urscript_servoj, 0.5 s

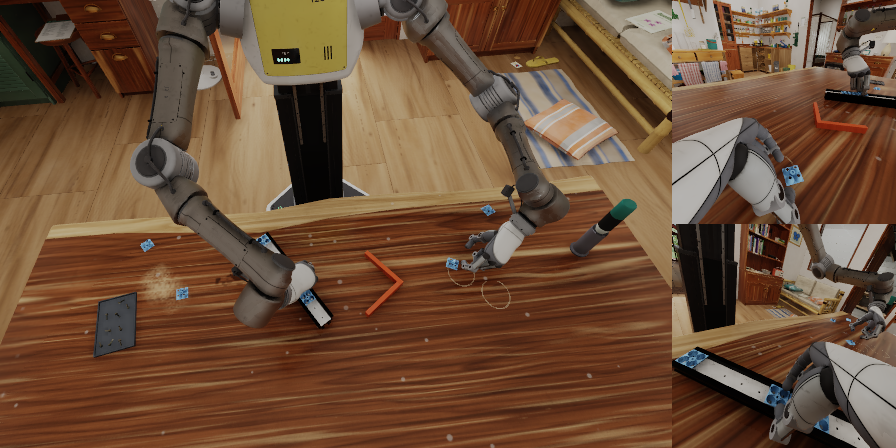R joints 60 25 -64 63 107 -88 -74, 580 -82 43, -28 -15 -95, -53 85 2, 10, tips 17 32 122, 18 69 124, 7 47 72, -11 45 63. L joints 13 48 -10 87 92 -69 -14, 553 377 38, -29 -50 -82, -89 46 3, 24, tips 15 -23 122, 17 -79 123, 7 -47 80, -11 -43 71. Torso joints 765. Base. Camera 975 4 869, -56 4 -83, 10 99 -2
servoj([1.0473, 0.4357, -1.1112, 1.0968, 1.8666, -1.5421, -1.2830]) # right
rq_move(230) # right
set_thumb([0.017, 0.032, 0.122]) # right
set_index([0.018, 0.069, 0.124]) # right
set_middle([0.007, 0.047, 0.072]) # right
set_ring([-0.011, 0.045, 0.063]) # right
servoj([0.2222, 0.8409, -0.1723, 1.5239, 1.6012, -1.1960, -0.2469]) # left
rq_move(196) # left
set_thumb([0.015, -0.023, 0.122]) # left
set_index([0.017, -0.079, 0.123]) # left
set_middle([0.007, -0.047, 0.080]) # left
set_ring([-0.011, -0.043, 0.071]) # left
set_torso([0.765])
set_base([0.000, 0.000, 0.0000])

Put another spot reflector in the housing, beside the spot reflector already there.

rq_move(227) # right
set_thumb([0.017, 0.031, 0.122]) # right
set_index([0.018, 0.070, 0.124]) # right
set_ring([-0.011, 0.045, 0.064]) # right
rq_move(197) # left
set_middle([0.007, -0.047, 0.079]) # left
set_base([0.000, 0.000, -0.0003])
